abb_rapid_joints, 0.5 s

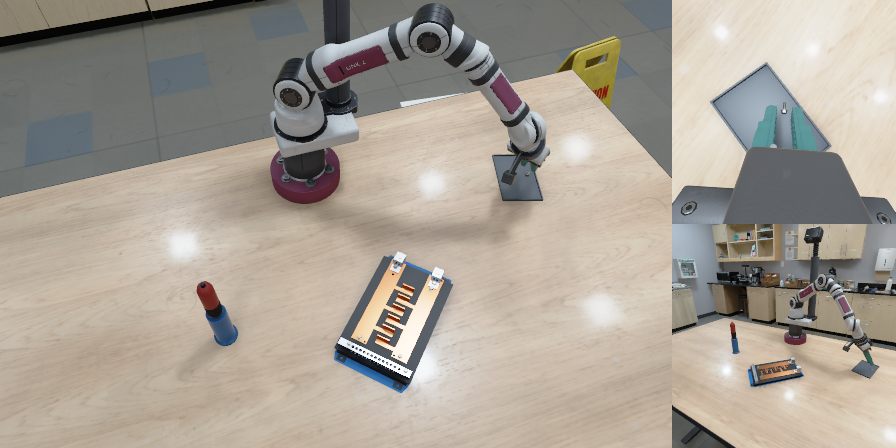R joints -59 52 86 39 44 -113, 171 510 56, -28 45 -85, 86 52 -1, 15. Camera 839 -153 972, -57 15 -81, 29 96 -2
MoveAbsJ [-59.2,52.3,85.5,39.2,43.7,-112.9], vmax, fine, tool0;
g_MoveTo 15.2;

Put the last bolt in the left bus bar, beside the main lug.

MoveAbsJ [-60.5,56.5,83.9,43.8,40.2,-114.9], vmax, fine, tool0;
